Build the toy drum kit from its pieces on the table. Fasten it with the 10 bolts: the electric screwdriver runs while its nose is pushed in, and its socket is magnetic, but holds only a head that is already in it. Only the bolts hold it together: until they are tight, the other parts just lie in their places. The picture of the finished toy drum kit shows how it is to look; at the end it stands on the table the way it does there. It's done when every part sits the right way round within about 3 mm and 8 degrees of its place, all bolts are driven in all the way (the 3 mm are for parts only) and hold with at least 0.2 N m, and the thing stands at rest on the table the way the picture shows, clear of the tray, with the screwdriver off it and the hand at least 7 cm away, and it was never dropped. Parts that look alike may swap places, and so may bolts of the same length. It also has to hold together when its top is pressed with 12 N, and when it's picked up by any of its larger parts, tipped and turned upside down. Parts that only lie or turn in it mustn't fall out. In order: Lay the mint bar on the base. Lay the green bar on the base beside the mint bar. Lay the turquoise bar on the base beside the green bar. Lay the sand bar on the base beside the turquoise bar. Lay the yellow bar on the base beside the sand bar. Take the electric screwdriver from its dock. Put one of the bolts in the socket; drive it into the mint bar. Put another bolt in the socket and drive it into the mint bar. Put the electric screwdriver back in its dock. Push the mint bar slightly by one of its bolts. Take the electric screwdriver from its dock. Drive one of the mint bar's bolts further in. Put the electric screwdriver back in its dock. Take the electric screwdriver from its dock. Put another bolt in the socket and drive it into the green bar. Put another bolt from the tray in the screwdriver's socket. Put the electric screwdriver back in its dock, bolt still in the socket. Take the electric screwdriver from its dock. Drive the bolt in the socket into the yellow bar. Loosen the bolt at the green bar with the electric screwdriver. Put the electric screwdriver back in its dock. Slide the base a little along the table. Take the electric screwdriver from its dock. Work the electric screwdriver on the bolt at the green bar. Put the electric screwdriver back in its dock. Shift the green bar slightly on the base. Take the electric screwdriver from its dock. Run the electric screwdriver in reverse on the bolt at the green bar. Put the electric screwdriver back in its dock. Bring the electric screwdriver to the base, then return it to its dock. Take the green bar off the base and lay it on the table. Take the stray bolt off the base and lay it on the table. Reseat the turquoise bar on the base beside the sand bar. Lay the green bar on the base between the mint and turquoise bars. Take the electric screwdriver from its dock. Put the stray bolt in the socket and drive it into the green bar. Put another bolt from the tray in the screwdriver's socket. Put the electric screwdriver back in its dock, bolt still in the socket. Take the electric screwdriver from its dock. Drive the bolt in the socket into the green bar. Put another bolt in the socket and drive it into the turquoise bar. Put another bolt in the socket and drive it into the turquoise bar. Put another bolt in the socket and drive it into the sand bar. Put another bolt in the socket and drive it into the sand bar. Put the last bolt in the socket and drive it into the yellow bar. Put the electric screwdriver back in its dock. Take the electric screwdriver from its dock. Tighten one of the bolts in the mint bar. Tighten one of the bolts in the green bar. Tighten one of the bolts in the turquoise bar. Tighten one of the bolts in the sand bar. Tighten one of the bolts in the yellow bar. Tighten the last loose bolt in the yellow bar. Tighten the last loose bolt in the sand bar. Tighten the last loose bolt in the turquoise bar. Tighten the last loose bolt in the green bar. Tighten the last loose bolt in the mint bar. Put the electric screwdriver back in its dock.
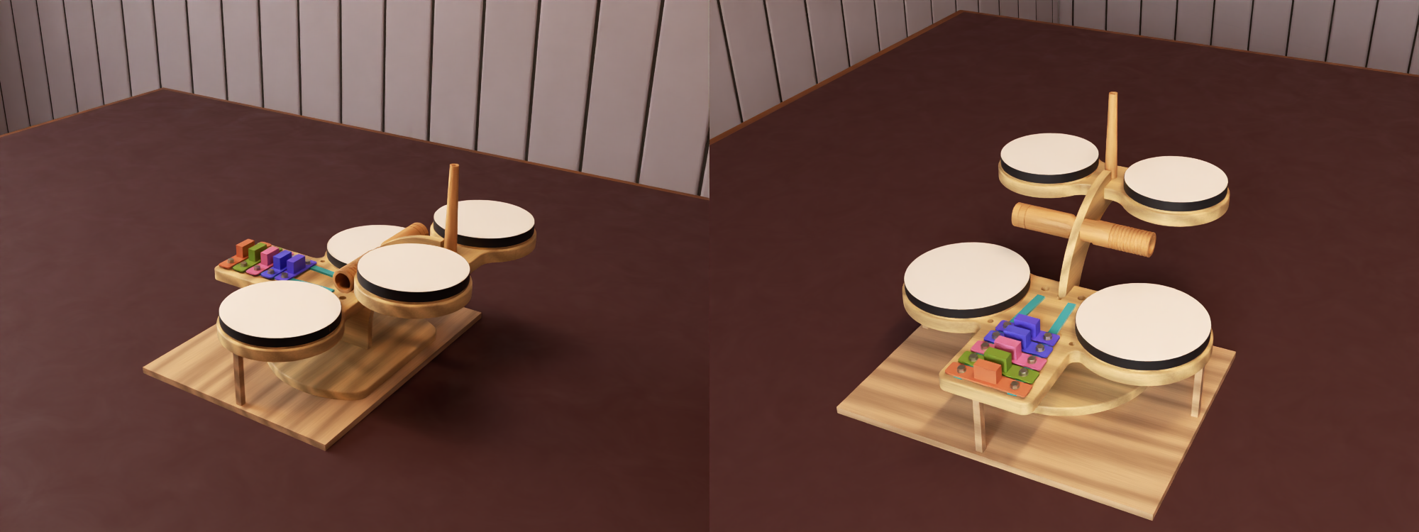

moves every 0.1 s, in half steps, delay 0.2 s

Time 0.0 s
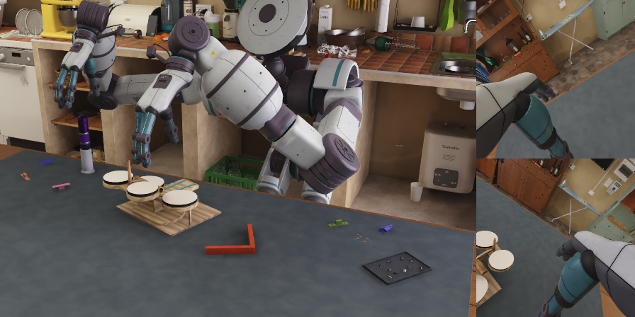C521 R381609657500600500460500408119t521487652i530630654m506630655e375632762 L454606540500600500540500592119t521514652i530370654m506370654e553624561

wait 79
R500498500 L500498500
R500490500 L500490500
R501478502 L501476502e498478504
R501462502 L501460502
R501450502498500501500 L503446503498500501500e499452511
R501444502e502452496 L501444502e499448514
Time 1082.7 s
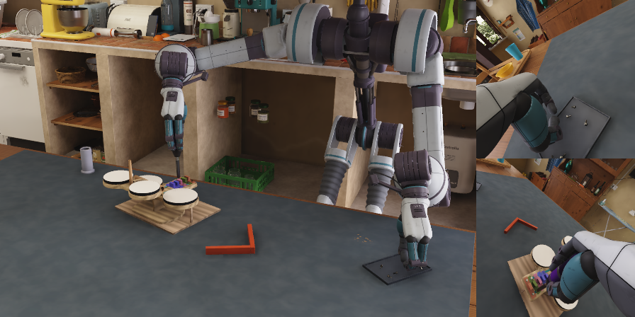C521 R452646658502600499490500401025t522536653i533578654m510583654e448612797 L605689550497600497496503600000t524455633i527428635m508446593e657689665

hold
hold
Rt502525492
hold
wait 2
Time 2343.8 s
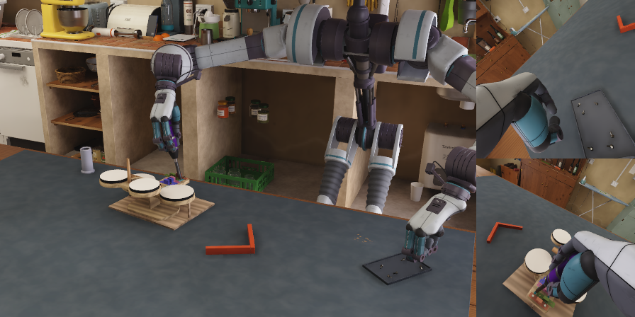C521 R447648659518598498469503405025t522535653i534579655m509581654e447610799 L609678541500600500578500562000t524456634i527428636m509446593e719626626

R498500501493470500500
R500500500494470499500
R500500500494470499500
R500500500493468500500
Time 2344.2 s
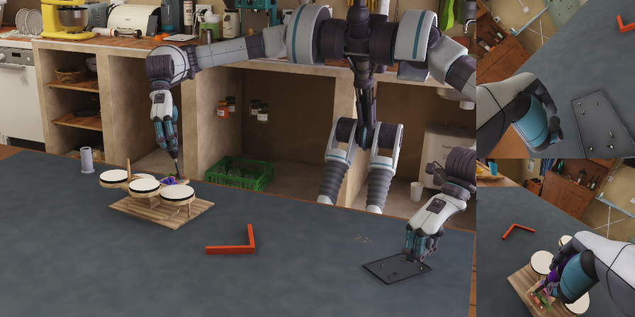C521 R447648659518598497490498400025t522535653i534579655m509581654e448612799 L609678541500600500578500562000t524456634i527428636m509446593e719626626

R498500501493468500500
R501500502494470499500
R500500500494470499500
R500500500494470499500
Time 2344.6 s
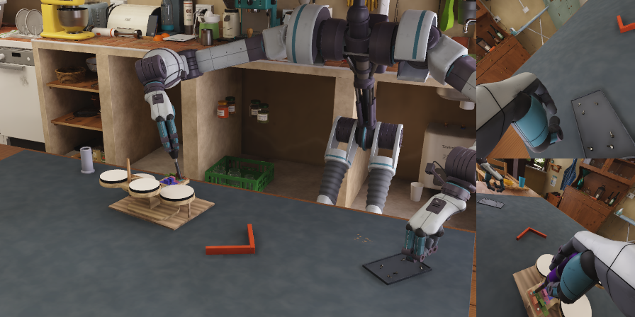C521 R447648659520598496516493401025t522535653i534579655m509581654e448617796 L609678541500600500578500562000t524456634i527428636m509446593e719626626

R498500501494472499500
R500500500497482499500
hold
R501500502500500500500
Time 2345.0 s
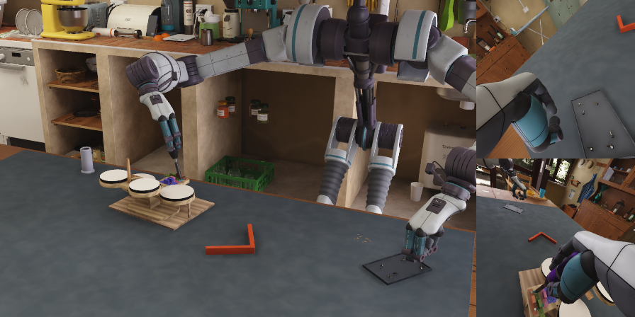C521 R447648660521598496533489406025t522535653i534579655m509581654e449622791 L609678541500600500578500563000t524456634i527428636m509446593e719626626

hold
hold
hold
Re523564476
